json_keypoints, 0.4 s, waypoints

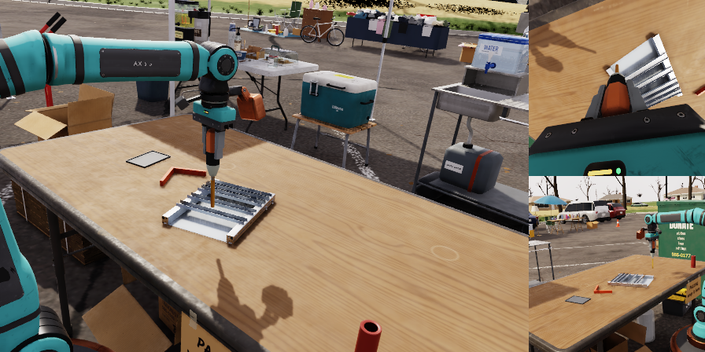R 522 -67 264, 0 -1 -100, 4 100 -1, 34. Base. Camera -182 -840 659, 70 59 -40, 67 -74 8
{"arm": {"points": [521.6, -66.1, 383.8, 520.6, -93.8, 263.9, 522.8, -39.9, 263.6]}, "base": [0.0, 0.0, 0.000]}

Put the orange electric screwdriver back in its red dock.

{"arm": {"points": [494.1, -232.5, 402.7, 494.0, -256.1, 283.1, 495.7, -212.6, 282.4]}, "base": [0.0, -0.2, 0.000]}
